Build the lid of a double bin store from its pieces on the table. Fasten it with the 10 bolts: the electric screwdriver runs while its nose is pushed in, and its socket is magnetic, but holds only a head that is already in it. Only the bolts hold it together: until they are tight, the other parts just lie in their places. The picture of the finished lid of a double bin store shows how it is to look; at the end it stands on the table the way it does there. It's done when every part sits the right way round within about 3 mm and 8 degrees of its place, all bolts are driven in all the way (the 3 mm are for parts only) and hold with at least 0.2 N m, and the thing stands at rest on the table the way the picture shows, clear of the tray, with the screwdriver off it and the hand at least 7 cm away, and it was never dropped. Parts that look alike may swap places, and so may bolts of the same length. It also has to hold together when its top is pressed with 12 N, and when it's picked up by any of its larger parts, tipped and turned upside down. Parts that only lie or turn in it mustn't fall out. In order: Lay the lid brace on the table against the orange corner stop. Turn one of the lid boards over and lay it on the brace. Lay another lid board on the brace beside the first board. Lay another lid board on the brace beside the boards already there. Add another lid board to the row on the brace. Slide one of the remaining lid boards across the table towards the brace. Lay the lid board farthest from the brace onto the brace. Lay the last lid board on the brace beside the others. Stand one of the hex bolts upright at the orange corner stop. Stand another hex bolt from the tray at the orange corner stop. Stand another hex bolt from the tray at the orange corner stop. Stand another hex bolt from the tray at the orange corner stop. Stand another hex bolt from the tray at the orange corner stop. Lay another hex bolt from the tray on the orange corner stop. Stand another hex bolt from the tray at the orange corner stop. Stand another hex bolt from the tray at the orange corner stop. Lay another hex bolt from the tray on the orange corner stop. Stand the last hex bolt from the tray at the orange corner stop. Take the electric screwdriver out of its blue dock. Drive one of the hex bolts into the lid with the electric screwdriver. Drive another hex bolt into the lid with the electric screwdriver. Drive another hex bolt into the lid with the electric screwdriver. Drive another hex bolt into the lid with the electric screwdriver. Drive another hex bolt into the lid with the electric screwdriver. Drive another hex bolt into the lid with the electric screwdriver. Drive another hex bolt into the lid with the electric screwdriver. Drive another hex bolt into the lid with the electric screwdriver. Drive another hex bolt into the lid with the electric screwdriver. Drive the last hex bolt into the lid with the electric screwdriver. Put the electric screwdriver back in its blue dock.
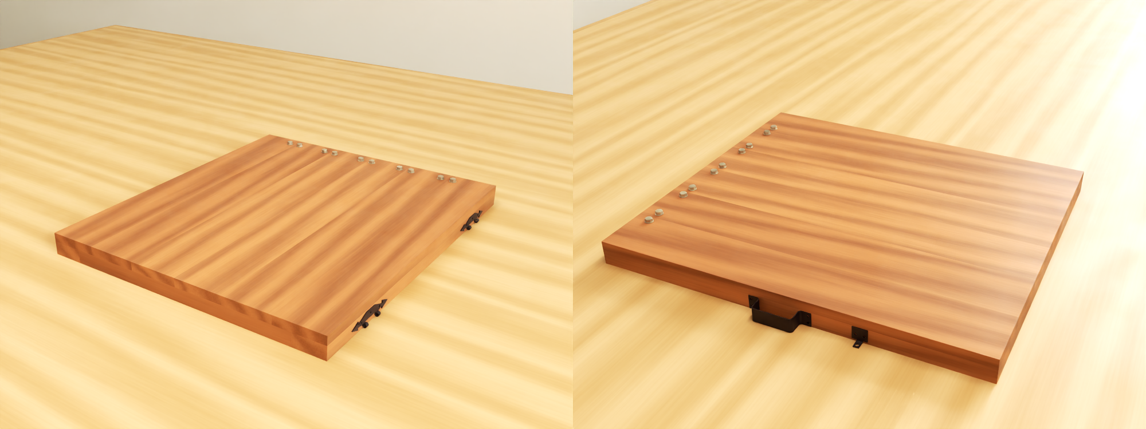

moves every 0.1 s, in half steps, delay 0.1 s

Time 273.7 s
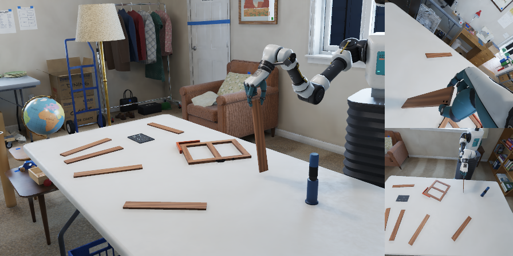C517 R559592642497600499416497445025t516519624i516574625m506545563r490543556l478542551e632593690

R462492533500486500500
R462496533500486500500
R462498533498486500500
R462496533498486500500
R462498533500484502500
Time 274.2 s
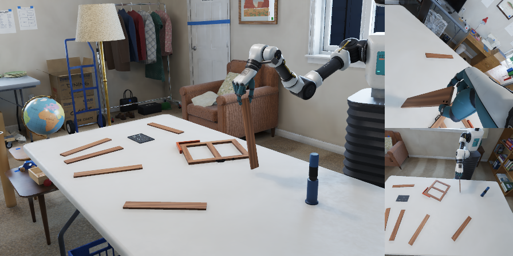C517 R548592650498600498424498435025t516519624i516574625m506545563r490543556l478542551e625588698

R462498533500484502500
R462498535498486500500
R464500534498486500500
R464504532500486502500i501485497
R468506528500488502500
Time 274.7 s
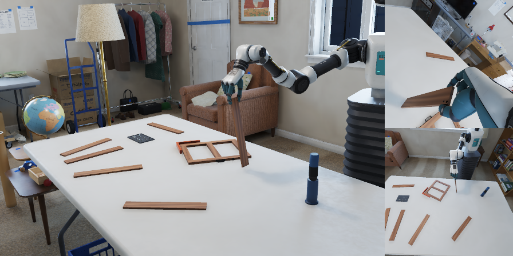C517 R538593658498600498433497426025t516519624i515574625m506545563r490543556l478542551e619581704

R472508524500490500500
R479508519
R489508513
R496508506500498502500
R500502502
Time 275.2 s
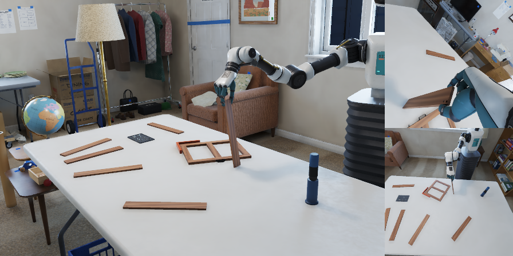C517 R532596662498600498437497422025t516519624i515574625m506545563r490543556l478542551e617577706

hold
Rt501515497
hold
hold
hold
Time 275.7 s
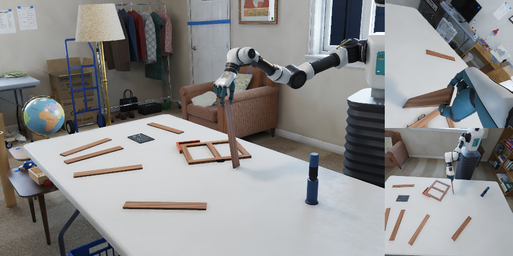C517 R532597662498600498437497422025t516519624i515574625m506545563r490543556l478542551e617577706

Rt500515497
R510496497
R521496487
R536498474
R550502461
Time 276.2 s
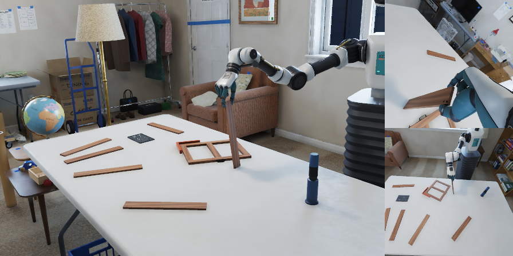C517 R535597659498600498437497422025t515519624i515574625m506545563r490543556l478542551e618580706

R561508452
R567512447
R569516447t502514498
R567522447
R567528447
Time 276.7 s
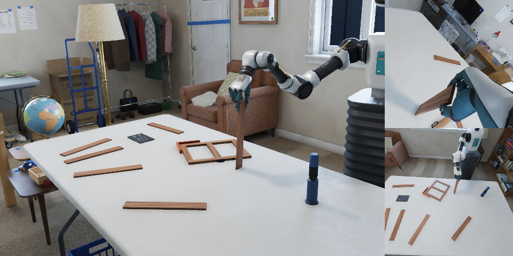C517 R551600647497600498437496422022t515521624i515572625m506545563r490543556l478542551e626592701

R563534450
R563538450
R563544452t500513497
R563550454
R559556458i502488498
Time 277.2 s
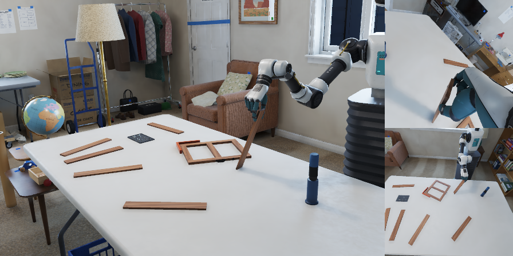C517 R566610634498600498437497422023t516521624i515572625m506545563r490543556l478542551e637602694

R555560458t500513498i502487498
R550562461
R546564463i501486497
R544568467t500512498i501487497
R544568469t500510498i500490498
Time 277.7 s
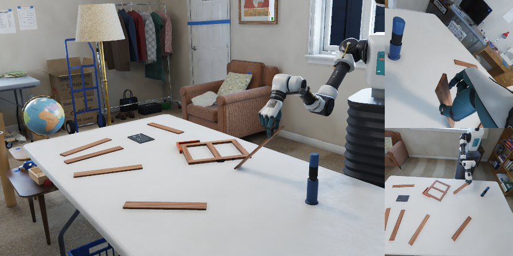C517 R578626625498600498437497422023t515520624i516572625m506545563r490543556l478542551e650611690

R540570469t501508499i501492499
R536574472t501507499i501493499
R532578476t501506499i501494499
R529578482t500505499i500495499m500500501r500500501
R525576484m500500502l500500501
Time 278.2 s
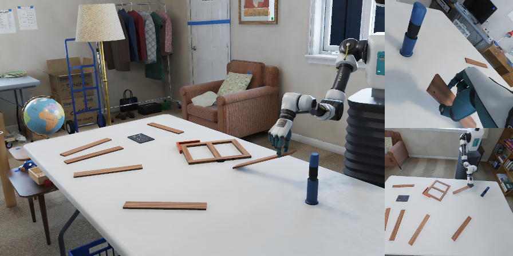C517 R586645618498600498437497422024t515520624i516572625m506545563r490543556l478542551e660616689

R519572487t500506499i500494499r500500502
R515564489t501509498i501491498r500500501
R512554493t501511498i501489498m500500499r500500499
R508544495t501512498l501500499
R506536496t501514498i501487497
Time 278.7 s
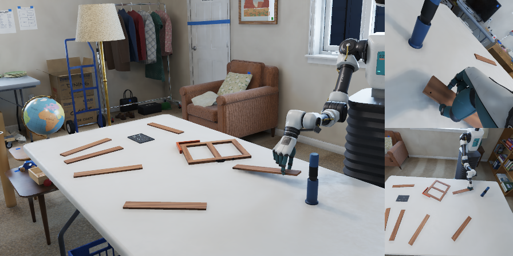C517 R589662616498600498437497422023t515520624i515572625m506545564r490543557l478542552e664618689

R504528498m500500499l500500499
R504520498t501513498
Rt501511498i502490498
Rt501508499i502492499
Rt501507499i501494499
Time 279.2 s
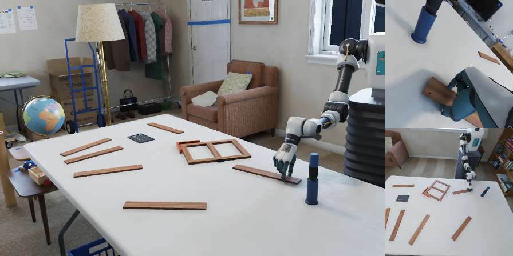C517 R590667615498600498437497422023t515520624i515572625m506545563r490542556l478542551e664618689

Rt501506499m500500501l501500501
Rm500500502r500500501
hold
Rt501508499i501492499
Rt501507499i501494499
Rt500502500i500498500m500500499
Rt500498500i500501500
Rt500496500i500504500
Rt500495500i500506500m500500501
Rt500491500i500510500m500499505r500500502l500498503
R502498502t500493500i500507500m500499507r500497504l500499503
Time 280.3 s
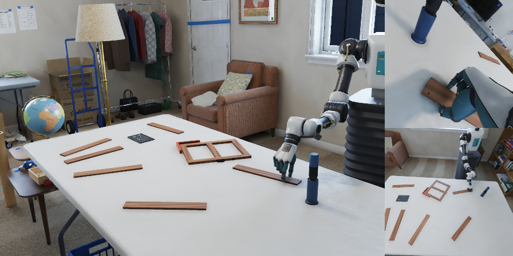C517 R590667615498600498437497422030t515516624i515577625m506545564r490542557l478542552e664618689

Rt500496500m500499507r500498506l500498505
Rm500500505
Rm500500503r500500504l501499504
Rm500500502l500500502
Rr500500502l500500502
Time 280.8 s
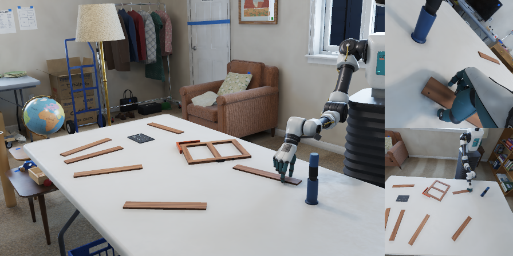C517 R590667615498600498437497422038t515510624i515583625m506543574r490540565l478539559e664619689

Rl500500501
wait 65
R502494500
R504492500
R502486500
R502484500
R502478500
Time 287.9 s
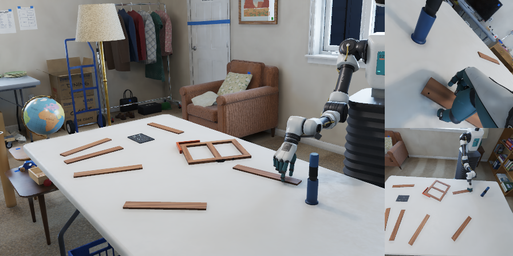C517 R590665615498600498437497422038t515510624i515583625m506543574r490540566l479539559e664619689

R504476502
R504480502
hold
hold
hold
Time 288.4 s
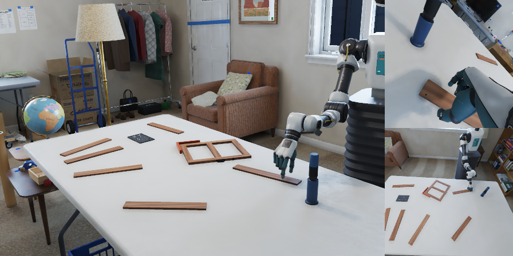C517 R590662615498600498437497422038t515510624i515583625m506543574r490540566l479539559e664619689

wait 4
Rt500499500i500502500
Rt500495501i500507501
Rt500487500i500515500
Rt500481499i500519498
Rt500483498i500515498
Rt500489498
hold
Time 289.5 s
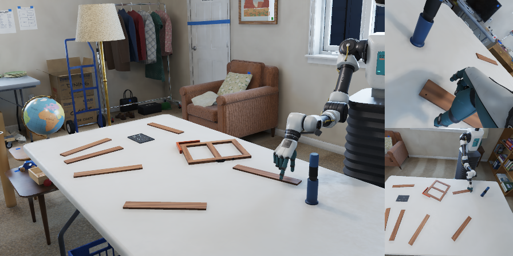C517 R590662615498600498437497422069t515490624i515604624m506543574r490540566l479539559e664619689

hold
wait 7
R502494500
R498484502
R493470509
R477464520
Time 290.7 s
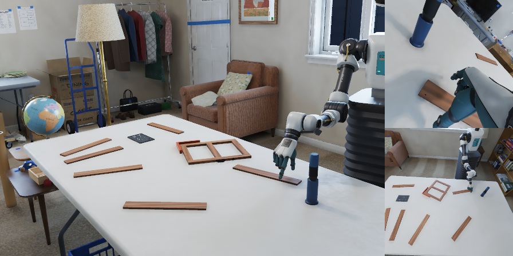C517 R589660616498600498437497422071t515488623i515605624m506543574r490540566l479539559e663618689

R462466531502500498500t500508502i500492502
R450474539t500516501i500483498
R449482543t500515500i500484497
R453492541502500500500t500511496i500488491
R460498535t500508492i501489485
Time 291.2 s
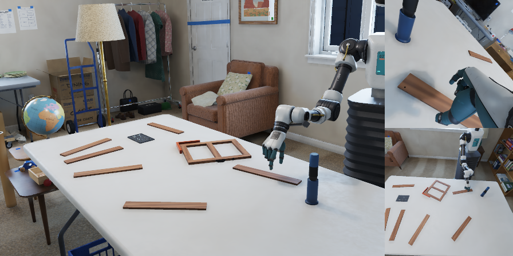C517 R577655625499600499437499422046t515504623i515587621m506543574r490540566l479539559e654616694

R470502526t501511484i500495492
R474504524i501496493
R481504517500500500500t500504491i500499496
R489506511t499500501i500497498
R496502504t499503501i500495497m500500498r500500499l500500499
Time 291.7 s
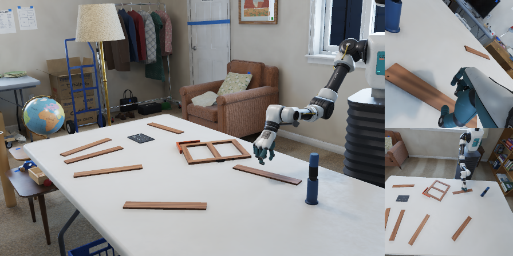C517 R571657630499600500437499422031t516515608i516578608m506543574r490540566l479539559e649615697

Rt500501498i500500499m500500501r500500501l501500500
Rt500501497i500501499m500500501
Rr500500501l500500501
hold
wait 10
R504504500
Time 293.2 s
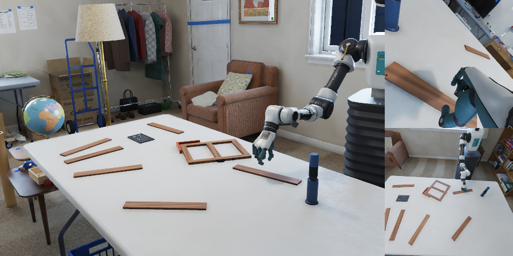C517 R570657630499600500437499422030t515516607i516578607m506543574r490540566l478539560e649615697

R504518500
R504536500
R504544500
R504546500500500500500
R504540500
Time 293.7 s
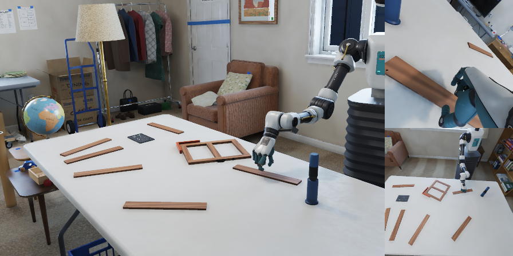C517 R571667630500600500437500422030t515516607i516578607m506543574r490540566l478539560e650615697

R504530500500500500500
R502520500
R502512502
R502504502
hold
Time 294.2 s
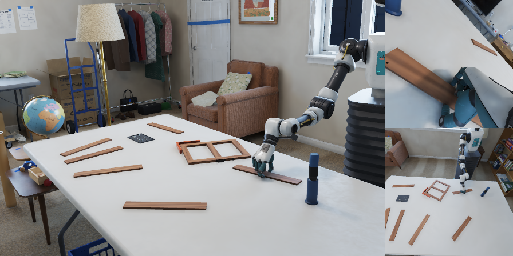C517 R571672630500600500437500422030t515516607i516578607m506543574r490540566l478539560e650614696

hold
Rt501499500
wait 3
Rt500501500i500499500
Rt500505499i500495499m500500498r500500498l500500498
R504500502t500510498i501491497m500500497r500500497l501500497
Rt501513497i502488497
Rm500500497r500500497l501501497
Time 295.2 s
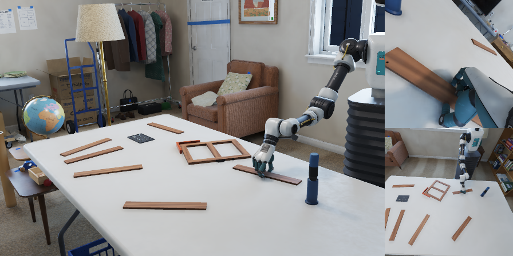C517 R571672630500600500437500422025t516519606i516575606m506544572r490540564l479539558e650614696

Rm500500497r500500497
Ri501490498m500500497l500500498
R502500500m500500497r500500497l500500498
Rm500500497l500500498
Rm500500497r500500497l500501498
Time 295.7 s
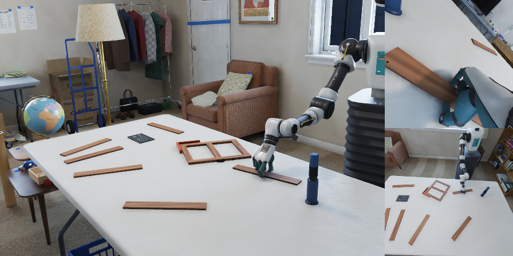C517 R571672630500600500437500422024t516520606i516575607m506544568r490540560l479540554e649614696

R502498500m500500497r500501497l500501498
Rm500500497l500501498
Rm500501498
Rm500501498r499501499l500501499
hold
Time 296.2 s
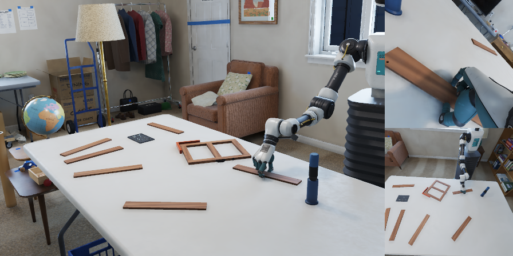C517 R571672630500600500438500422025t516520606i516575607m506545563r490542556l478542551e649614696

Rr499501499
Rr500502499
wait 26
R502496500
R502494500
R502488500
R504482502
R504476502
R504474502
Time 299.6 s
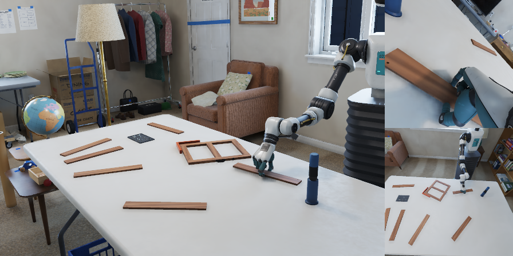C517 R571669630500600500437500422025t516520607i516575607m506545563r490543556l478542551e650615697

R502468504
R501462510
R498458528500504500500
R495460548500510500500
R492464567500522500500
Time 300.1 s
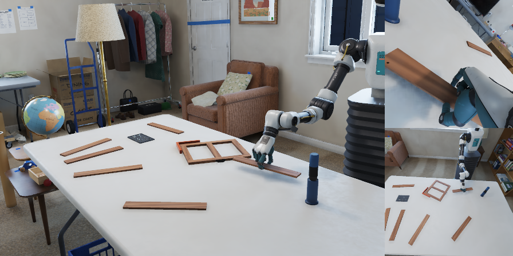C517 R570662636499600500435500424025t516520607i516575607m506545563r490543556l478542551e650617702

R493470577500532500500
R491476579500538500500
R491482573502538500500
R490486567502538500500
R492488565500538500500
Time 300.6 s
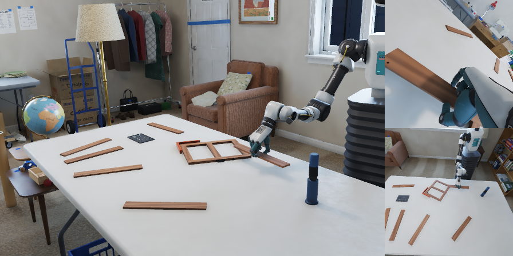C517 R567657654499600500415500447025t516520607i516575607m506545563r490543556l478542551e651622715

R494490563500538500500i502490497
R494490563500538500500
R494490563500540500500
R492492563502540500500
R492492563502538500500
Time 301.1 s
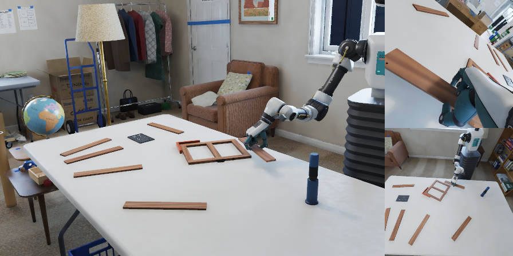C517 R565655670500600500402499479025t516520606i517575607m506545563r490543556l478542551e651624724

R492494563500538500500
R492494561500538500500
R494496561502540500500
R494494559502540500500
R496496558500538500500
